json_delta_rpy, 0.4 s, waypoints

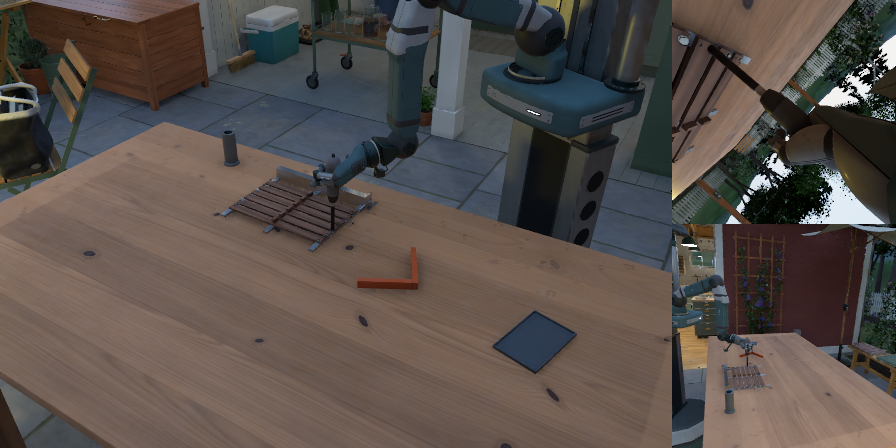R 624 -130 161, 68 -72 -11, 72 69 -11, 0, tips 36 64 103, 20 37 69, 6 35 69. Base. Camera 1239 1015 880, -43 -71 -55, -85 52 -1

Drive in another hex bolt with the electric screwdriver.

{"arm": {"position": {"x": 6.7, "y": 78.0, "z": 6.0}, "rotation": {"roll": -24.4, "pitch": 5.0, "yaw": 11.0}, "thumb": {"thumb_x": -1.0, "thumb_y": 2.1, "thumb_z": -1.1}, "index": {"index_x": -0.1, "index_y": 8.0, "index_z": -11.0}, "middle": {"middle_x": 0.0, "middle_y": 8.3, "middle_z": -12.4}}}
